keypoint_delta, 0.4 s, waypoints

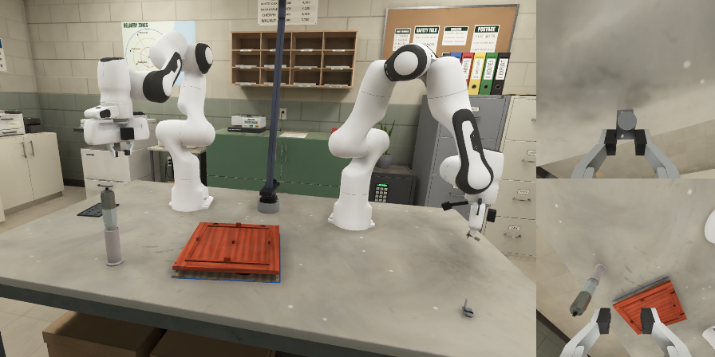R -465 185 979, 0 100 0, 53 0 85, 32. L 730 427 1000, 0 100 0, 57 0 82, 19. Camera 494, 1 25 97, 100 -3 0

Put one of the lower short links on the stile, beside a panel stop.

R500500500 L500491500489501484511501515
